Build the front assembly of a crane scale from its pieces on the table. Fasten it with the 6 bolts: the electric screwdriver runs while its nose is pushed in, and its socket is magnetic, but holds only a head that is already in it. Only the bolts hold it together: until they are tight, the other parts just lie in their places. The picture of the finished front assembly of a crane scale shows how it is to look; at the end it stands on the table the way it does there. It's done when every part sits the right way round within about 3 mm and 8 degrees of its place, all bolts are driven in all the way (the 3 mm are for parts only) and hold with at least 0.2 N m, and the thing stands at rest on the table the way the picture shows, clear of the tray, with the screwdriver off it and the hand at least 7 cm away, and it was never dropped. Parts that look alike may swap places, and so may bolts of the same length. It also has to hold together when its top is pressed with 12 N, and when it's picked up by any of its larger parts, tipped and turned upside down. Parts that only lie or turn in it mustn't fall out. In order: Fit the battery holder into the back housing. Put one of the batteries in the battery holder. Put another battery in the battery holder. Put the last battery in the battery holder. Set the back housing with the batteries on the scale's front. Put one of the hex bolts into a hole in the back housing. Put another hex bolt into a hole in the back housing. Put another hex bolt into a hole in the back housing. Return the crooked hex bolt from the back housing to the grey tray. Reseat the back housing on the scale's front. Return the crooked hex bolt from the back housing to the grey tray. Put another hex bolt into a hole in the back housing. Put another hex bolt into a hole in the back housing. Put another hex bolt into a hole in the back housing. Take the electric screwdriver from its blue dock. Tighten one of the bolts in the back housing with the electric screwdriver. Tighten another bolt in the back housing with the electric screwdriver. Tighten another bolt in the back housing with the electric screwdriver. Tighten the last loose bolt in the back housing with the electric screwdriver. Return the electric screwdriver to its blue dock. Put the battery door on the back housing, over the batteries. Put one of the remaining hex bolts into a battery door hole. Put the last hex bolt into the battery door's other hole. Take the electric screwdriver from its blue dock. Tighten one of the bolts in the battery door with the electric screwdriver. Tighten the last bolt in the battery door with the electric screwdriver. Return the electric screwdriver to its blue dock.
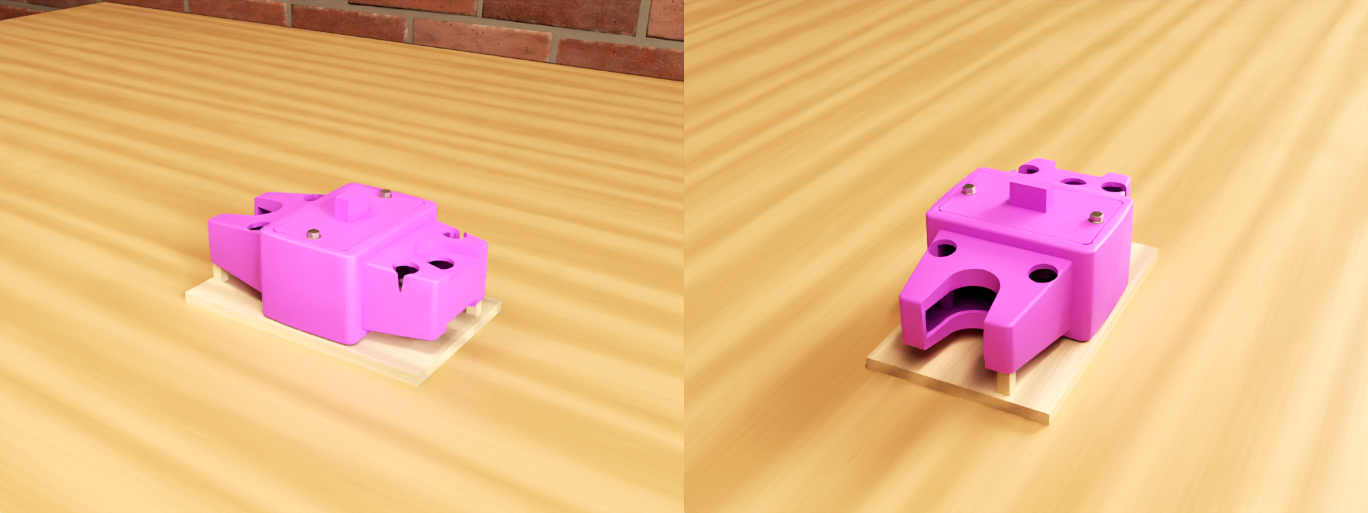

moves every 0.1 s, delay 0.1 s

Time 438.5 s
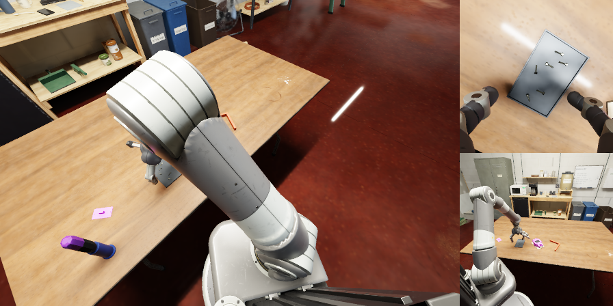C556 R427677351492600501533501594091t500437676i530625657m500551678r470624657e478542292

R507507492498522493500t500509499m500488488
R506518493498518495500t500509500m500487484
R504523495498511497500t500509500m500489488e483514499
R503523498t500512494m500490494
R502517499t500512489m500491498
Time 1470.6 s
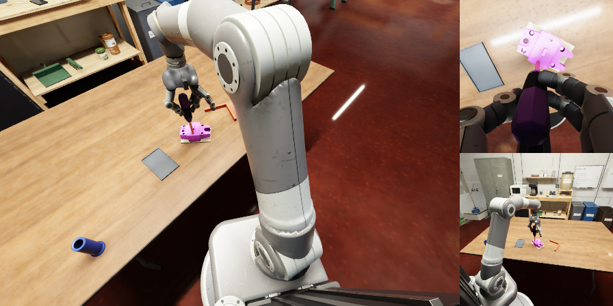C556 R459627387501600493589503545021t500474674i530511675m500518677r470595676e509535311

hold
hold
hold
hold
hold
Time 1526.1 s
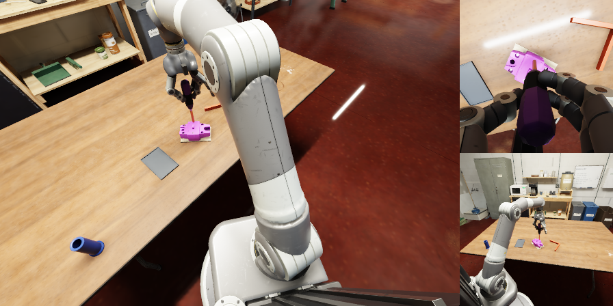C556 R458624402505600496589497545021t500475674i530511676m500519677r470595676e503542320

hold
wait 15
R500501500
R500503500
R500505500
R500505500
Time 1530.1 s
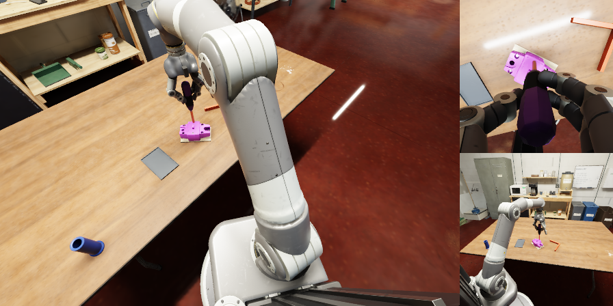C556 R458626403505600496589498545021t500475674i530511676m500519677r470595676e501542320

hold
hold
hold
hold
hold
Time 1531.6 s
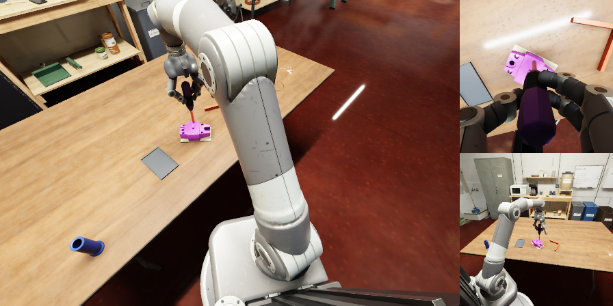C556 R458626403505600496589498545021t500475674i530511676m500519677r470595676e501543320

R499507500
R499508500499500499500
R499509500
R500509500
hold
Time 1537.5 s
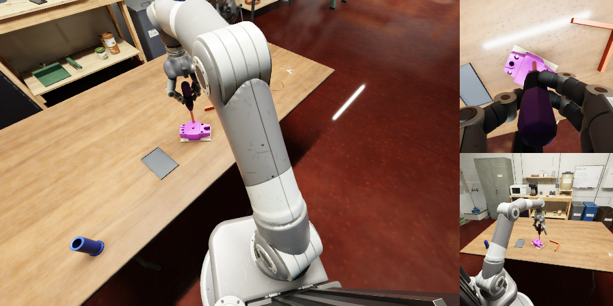C556 R458626403505600496589497545021t500475673i530511675m500520677r470595676e499543320

R490500499499500493500
R484500498500499489500
R480504499500499486500
R477505499500500484500
R476506499501500483500
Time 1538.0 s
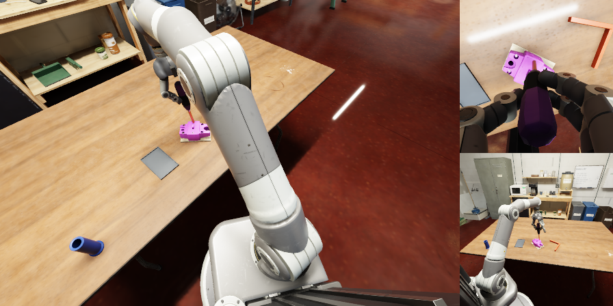C556 R451626402523597497587481545021t500475674i530511675m500520678r470595676e486553323

R477508498501500484500
R480508498501500485500
R487504499500500490500
R494498499500500495500
R499489500m500478491
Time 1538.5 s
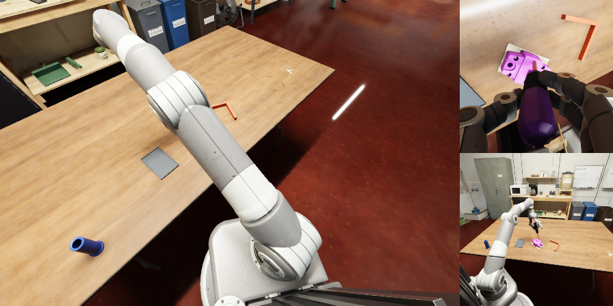C556 R443627401545589498580460544021t500475674i530511675m500519678r470595676e473568326

R500483498500500501500
R504485494499500505500
R510489490499500510500
R514489485499500515500
R515488482499500518500e535449471
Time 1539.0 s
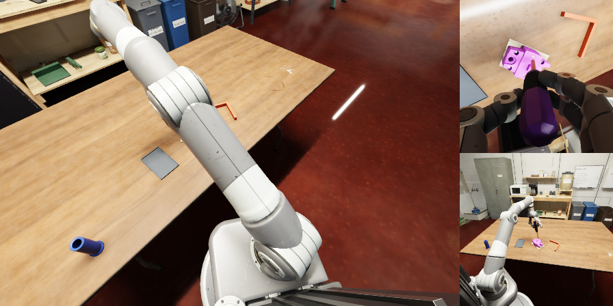C556 R445621398537593497583468545021t500475674i530511675m500519678r470595676e481555321

R512487476499500519500e533453464
R506486465499501519500
R499485457499501516500
R490485455500500508500
R482488457500500502500
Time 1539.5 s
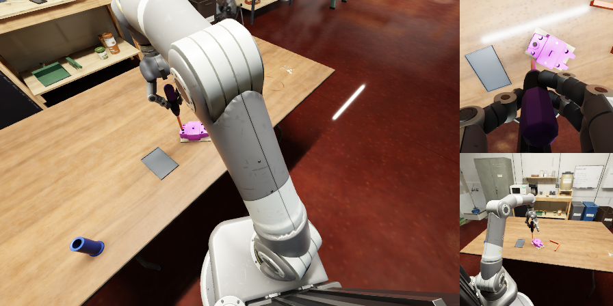C556 R447615380506600495589497545021t500475674i530511675m500520678r470595676e498534302

R478489458
R479488459
R479488459
R478490457
R478490456
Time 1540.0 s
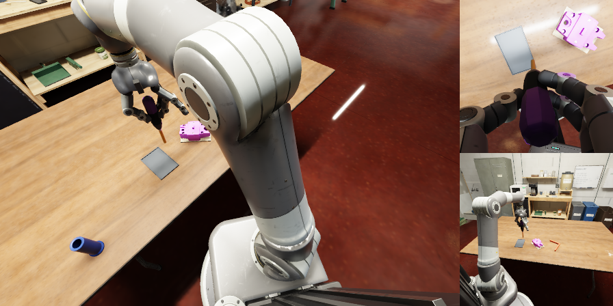C556 R436610357506600496589497545021t500475674i530511675m500520678r470595676e502530291

R479491457
R478493456
R477495456
R477495456
R478496456m500477490
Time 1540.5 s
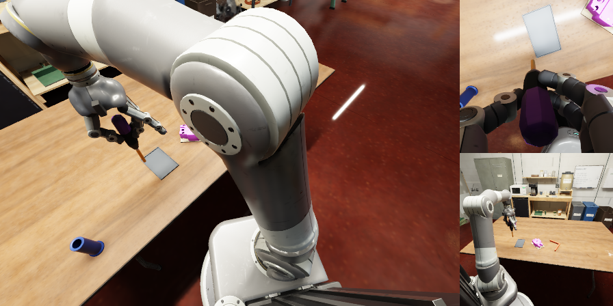C556 R423606332506600496589497545021t500475674i530511675m500520678r470595676e502528284

R479497457
R479498457
R479499456
R478499456
R477500457
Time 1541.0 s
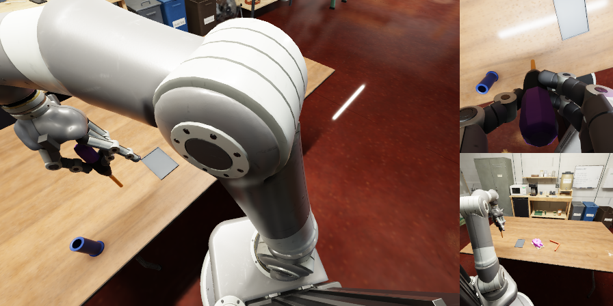C556 R411606307506600496589497545021t500475674i530511675m500520678r470595676e499529279

R478501458
R478501458e487505489
R479500457
R478500458
R479501462
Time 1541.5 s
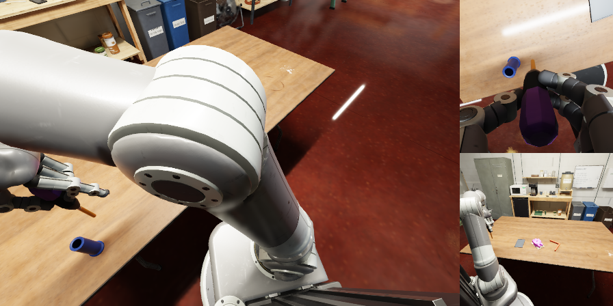C556 R399606283506600496589497545021t500475674i530511675m500520678r470595676e490532274

R483501467
R488500474
R493499483
R496499491
R498499496
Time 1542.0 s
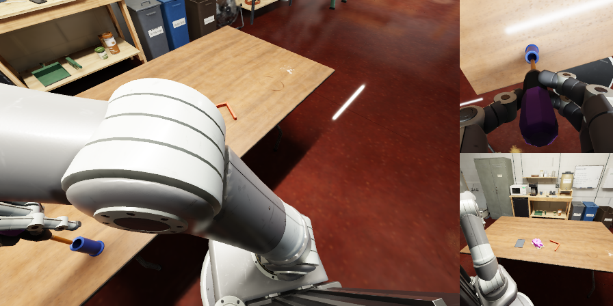C556 R391607269506600496589497545021t500475674i530511675m500519678r470595676e485535271

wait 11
Rt500521492
hold
hold
Ri500487494
hold
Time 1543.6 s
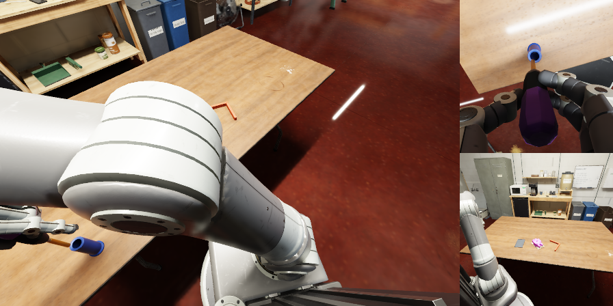C556 R391607268506600495589497545021t500475674i530511676m500520678r470595676e485535271

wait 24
Ri500488495
hold
hold
hold
hold
Rm500476490
R500501501
R500506502501500499500
R499511503501500498500
R499515503501500498500
R499518503
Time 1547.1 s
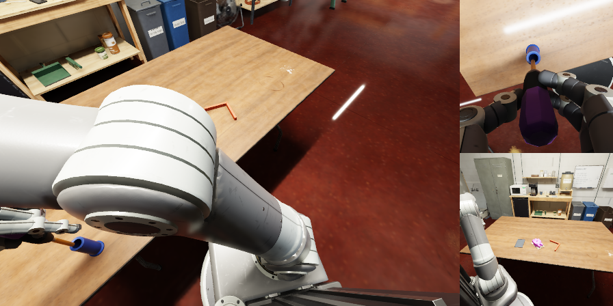C556 R391612269508600497589494545021t500475674i530511676m500519678r470595676e482536271

R500520501
R500522500
R501523500
R501522499
R500521499
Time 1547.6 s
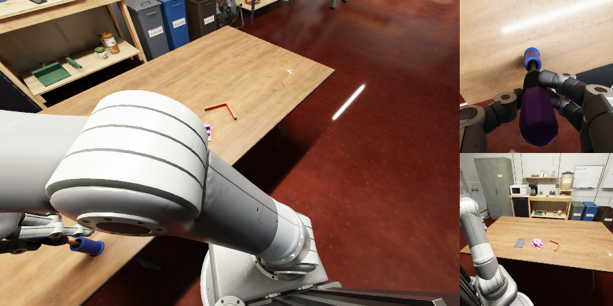C556 R391625269508600497589494545021t500475674i530511676m500519678r470595676e481537271

R500519499
R500513500
R501507500
R501505500
R500505500
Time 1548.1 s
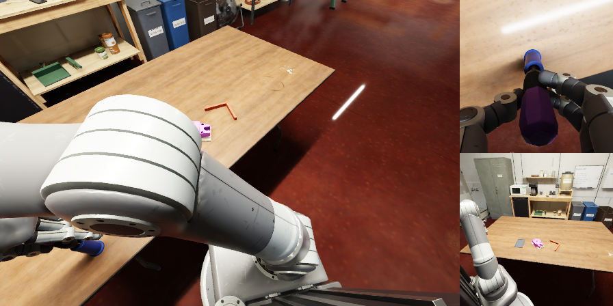C556 R390632269508600497589494545021t500475674i530511676m500519678r470595676e479538271

R500504500
R501504500
R501504501
R500504501
hold
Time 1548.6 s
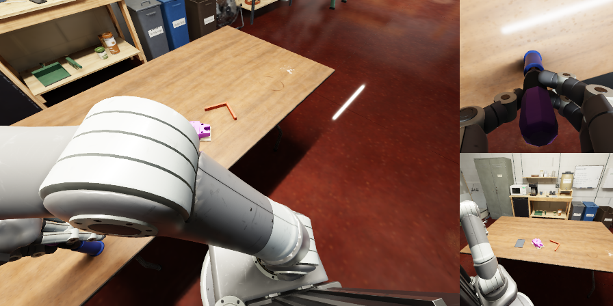C556 R390636269508600497589494545021t500475674i530511676m500519678r470595676e478539271

hold
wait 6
R501500500t500516494i500491496m500482493
Rt500505498i500497499m500494498
R500499500t500499500i500501500m500501500
Rt500498500i500502500m500502500
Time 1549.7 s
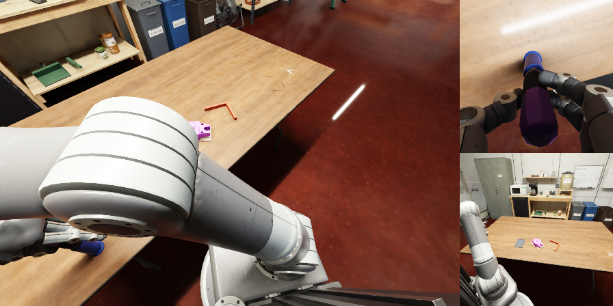C556 R390637269508600497589494545023t500474674i530511676m500520678r470595676e478539271

Rt500497500i500503500m500503500
Rt500497500i500504500m500503500
Rt500486501i500522501m500515499r500514492
Rt500480501i500528501m500520499r500519489
Rt500485501i500522501m500516500r500520488
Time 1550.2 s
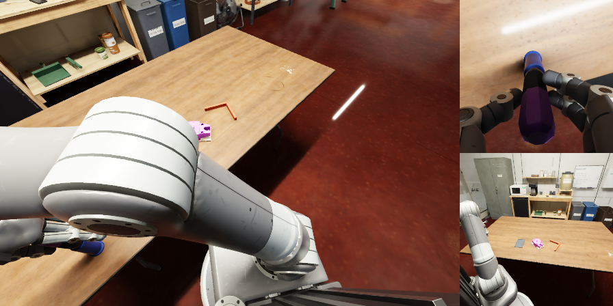C556 R390636269508600497589494545035t500468675i530520677m500527678r470598675e478539271

Rt500494501i500511501m500508500r500516489
Rr500511492
Rr500507494
hold
hold
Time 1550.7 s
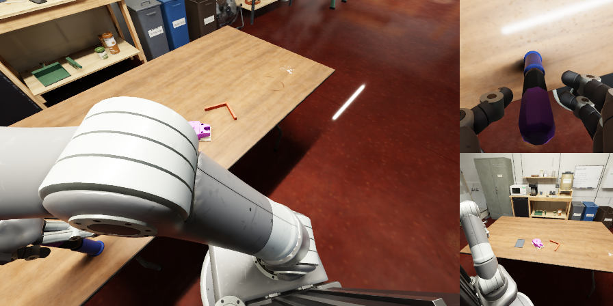C556 R390636269508600497589494545064t500455676i530542678m500542678r470623658e478539271

hold
hold
R501498500t500497500i500503500m500503500
R501491500
R501482500i500503500
R500475500500500501500
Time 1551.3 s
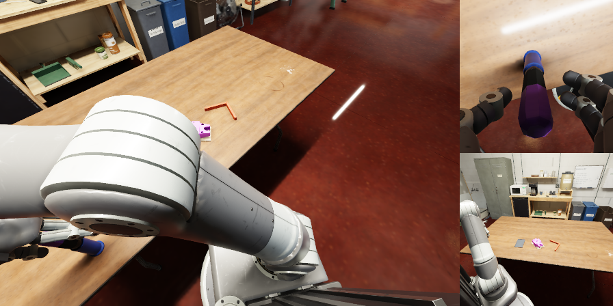C556 R391632269508600497589494545068t500453676i530545678m500545678r470624657e480538271

R500471500501500502500
R500466499501500503500
R500463499501500503500
R500465500501500503500
R500471500502500503500
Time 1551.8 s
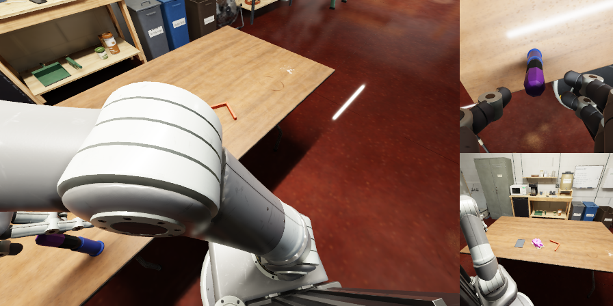C556 R390614269502600499589499545069t500453676i530545678m500545678r470624657e486534270

R500480500501500502500
R500488500500500501500
R500495501500500501500
hold
hold
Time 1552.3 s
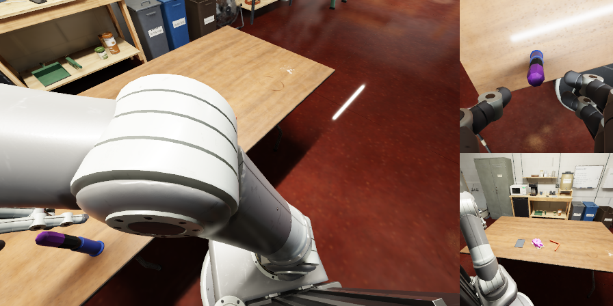C556 R390608269499600499589501545069t500453676i530545678m500545678r470624657e488533270

hold
hold
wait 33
R502499505t500492500i500507500m500507500
R505499515t500484500i500516500m500516500
R508499527t500477500i500523500m500523500
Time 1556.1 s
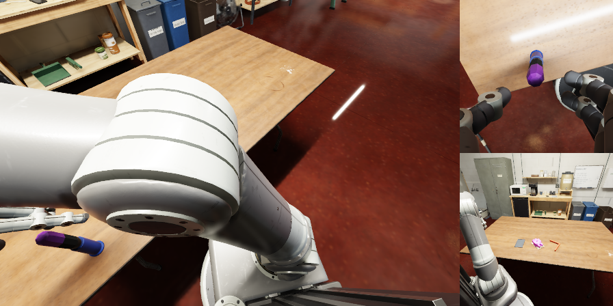C556 R391608271499600500589501545076t500449676i530549678m500549678r470624657e489533271

R511498537t500475500i500526500m500525500
R513497544t500472499i500524500m500521500
R514498546t500482499i500517499m500516499
R514500545t500490499m500510499
R515501544t500495500
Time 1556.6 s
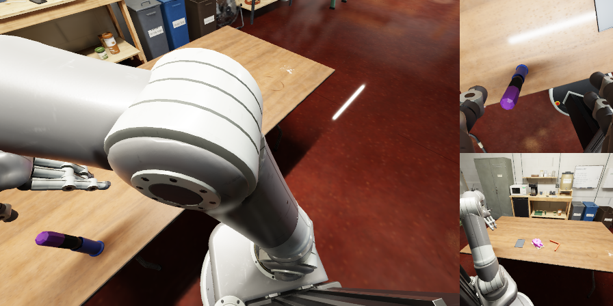C556 R397607293499600499589501545143t500415676i530584678m500582678r470624657e494531277

R517503545t500497500m500502500
R517505545
R517506544
R518506544
R519506544
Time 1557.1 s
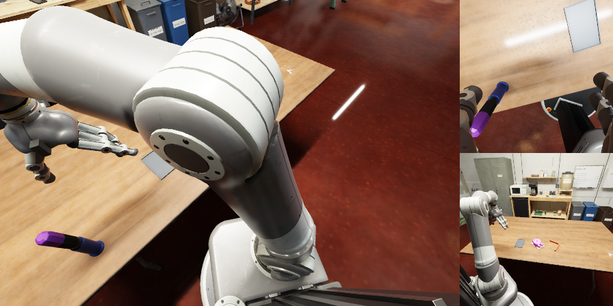C556 R406609318499600499589501545150t500412676i530585678m500585678r470624657e497530282

R520507543
R520508543
R521508542
R522510542
R523511542
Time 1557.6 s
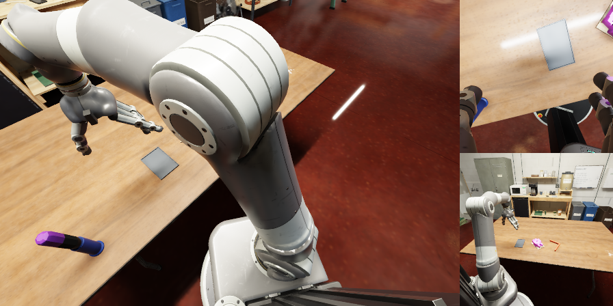C556 R416613340500600499589501545150t500412676i530585678m500585678r470624657e497531288

R522512542
R521512541
R521511540
R523510540
R524511540
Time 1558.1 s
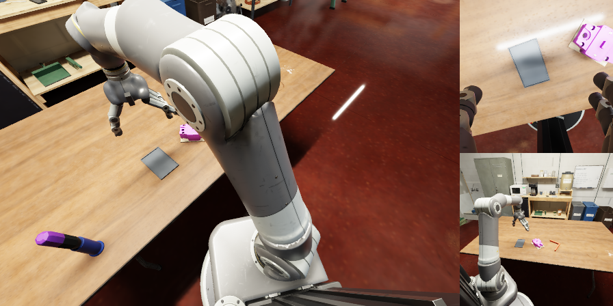C556 R428620364500600499589501545150t500412676i530585678m500585678r470624657e496533296

R523511541
R523511541
R523511542
R523511543
R522511542
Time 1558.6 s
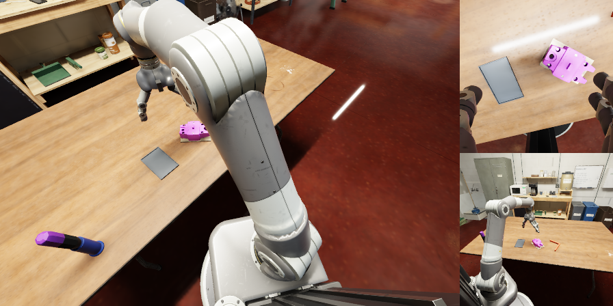C556 R442626389500600499589501545150t500412676i530585678m500585678r470624657e495540311

R520510538
R518508531
R514506523
R509505516
R505503510
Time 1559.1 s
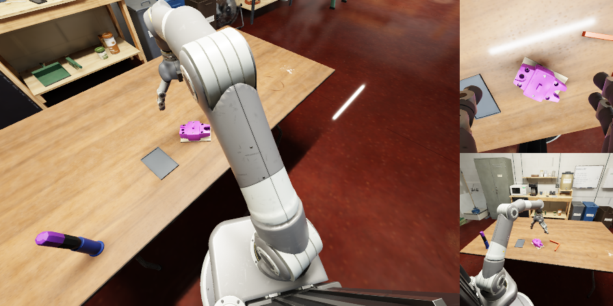C556 R451631407500600499589501545150t500412676i530585678m500585678r470624657e494546321

hold
hold
hold
hold
hold
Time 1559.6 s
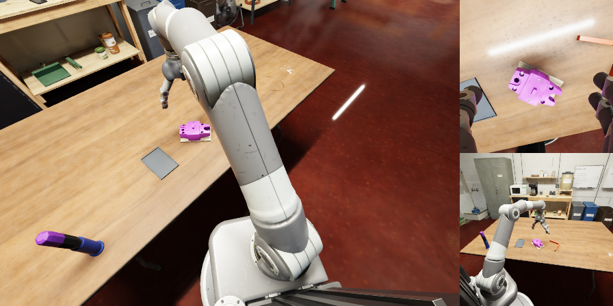C556 R452632408500600499589501545150t500412676i530585678m500585678r470624657e494547322

hold
hold
hold
hold
hold
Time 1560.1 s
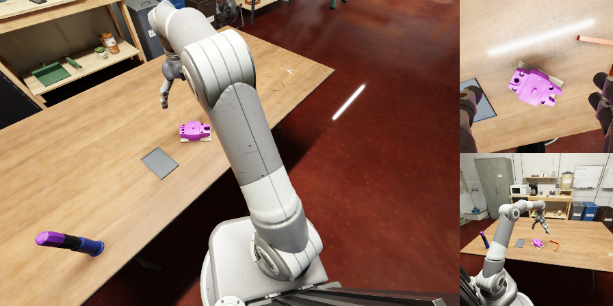C556 R452632408500600499589501545150t500412676i530585678m500585678r470624657e494547322

hold
hold
hold
hold
hold
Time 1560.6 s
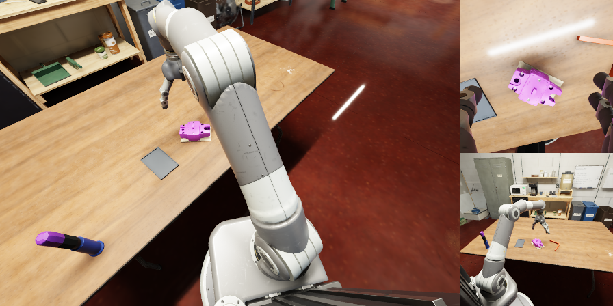C556 R452632408500600499589501545150t500412676i530585678m500585678r470624657e494547322

done
